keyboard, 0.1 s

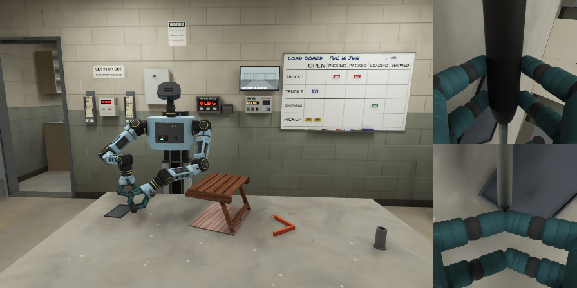R -506 566 1395, 1 100 0, -90 1 -45, 0, tips 19 -4 109, 19 4 109, -19 5 109, -19 -5 106. L -440 553 1267, -73 58 -37, -52 -82 -25, 21, tips 19 19 130, 19 -19 130, -19 -19 130, -19 19 130. Base. Camera 625, 0 18 98, 100 0 0

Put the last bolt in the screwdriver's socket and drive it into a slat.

R> d1 s1 L> x15
